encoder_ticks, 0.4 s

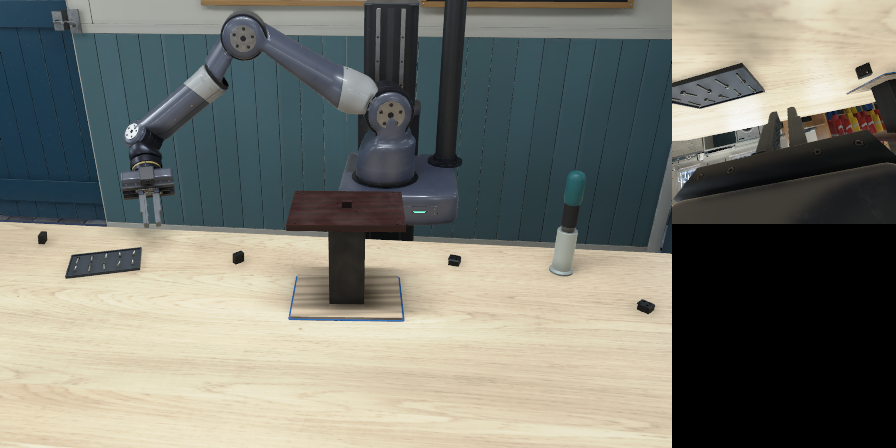R joints 79 66 61 56 77 52, 340 -490 79, 75 31 -58, -39 92 -2, 13. Torso joints 466. Base. Camera 1507 50 649, -90 -11 -43, -11 99 -1
2941,2799,2746,2685,2921,2641,13,466,0,0,2048

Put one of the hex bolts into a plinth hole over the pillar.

2956,2832,2708,2707,2930,2662,13,466,0,0,2048
